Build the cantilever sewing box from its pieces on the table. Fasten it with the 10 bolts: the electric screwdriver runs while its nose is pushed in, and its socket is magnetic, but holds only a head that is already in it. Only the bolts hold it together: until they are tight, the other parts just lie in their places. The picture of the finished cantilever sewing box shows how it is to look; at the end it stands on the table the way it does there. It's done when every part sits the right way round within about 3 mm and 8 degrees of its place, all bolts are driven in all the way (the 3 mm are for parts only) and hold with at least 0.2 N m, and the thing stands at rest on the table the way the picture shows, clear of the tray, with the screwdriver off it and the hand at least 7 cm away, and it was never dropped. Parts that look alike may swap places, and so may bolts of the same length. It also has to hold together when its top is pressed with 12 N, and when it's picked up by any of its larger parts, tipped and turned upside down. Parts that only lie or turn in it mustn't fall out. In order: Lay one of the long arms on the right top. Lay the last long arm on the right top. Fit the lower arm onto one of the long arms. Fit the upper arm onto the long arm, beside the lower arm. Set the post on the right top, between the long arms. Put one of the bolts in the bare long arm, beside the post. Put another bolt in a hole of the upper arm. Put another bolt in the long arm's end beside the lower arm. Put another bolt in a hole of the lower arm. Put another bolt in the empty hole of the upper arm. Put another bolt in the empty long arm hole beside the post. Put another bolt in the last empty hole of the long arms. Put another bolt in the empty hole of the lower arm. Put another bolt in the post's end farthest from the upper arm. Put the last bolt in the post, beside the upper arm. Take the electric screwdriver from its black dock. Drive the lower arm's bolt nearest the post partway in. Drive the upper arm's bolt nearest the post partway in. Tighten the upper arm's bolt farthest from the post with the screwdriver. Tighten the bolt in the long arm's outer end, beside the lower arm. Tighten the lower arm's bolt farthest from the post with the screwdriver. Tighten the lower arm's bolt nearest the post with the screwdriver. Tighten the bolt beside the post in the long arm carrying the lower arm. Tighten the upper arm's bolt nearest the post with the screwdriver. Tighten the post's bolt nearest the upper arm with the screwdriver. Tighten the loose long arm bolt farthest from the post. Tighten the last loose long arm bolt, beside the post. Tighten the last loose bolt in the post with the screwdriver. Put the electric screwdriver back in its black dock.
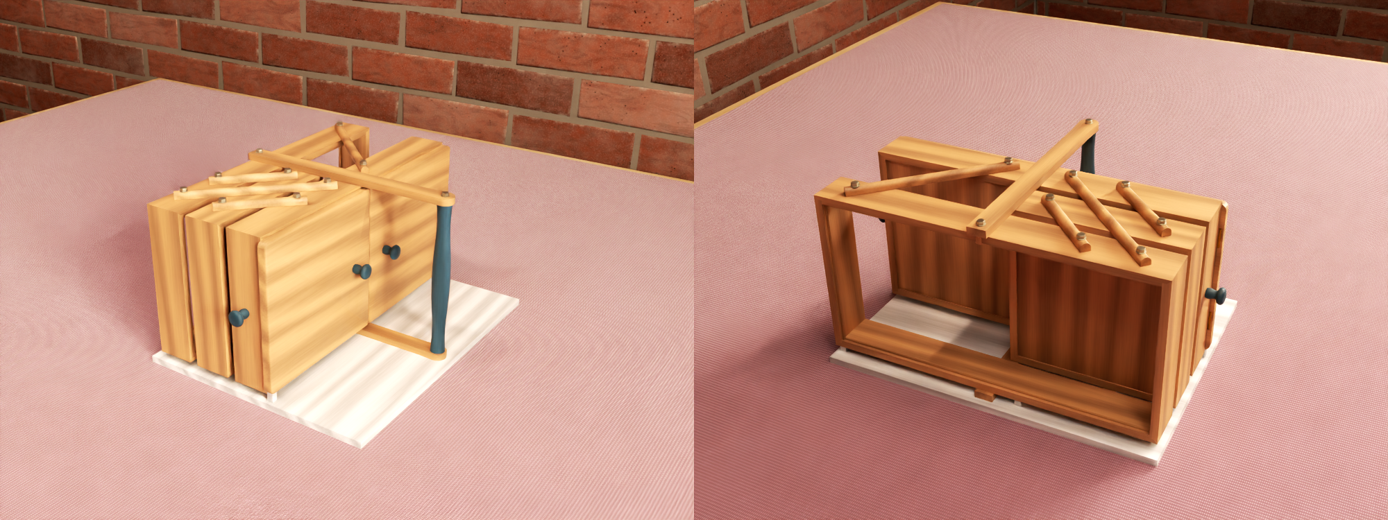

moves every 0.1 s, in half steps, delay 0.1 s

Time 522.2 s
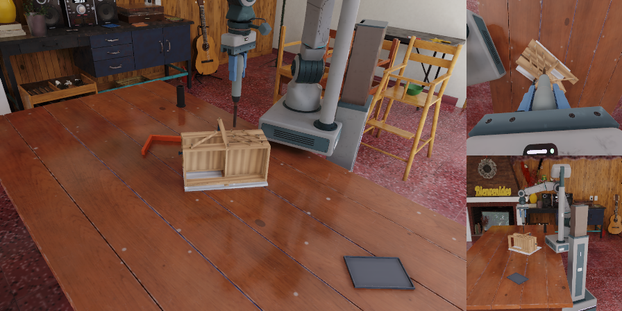C531 R507579493500600500441500419035e575507549

R551512466
R544510469
R530508478
R517502489
R507500497
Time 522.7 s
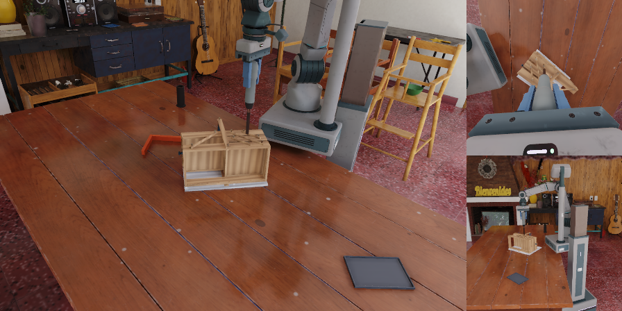C531 R517582485500600500441500419035e577507548

hold
hold
hold
hold
hold
hold
R500498500
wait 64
R500498500500490500500
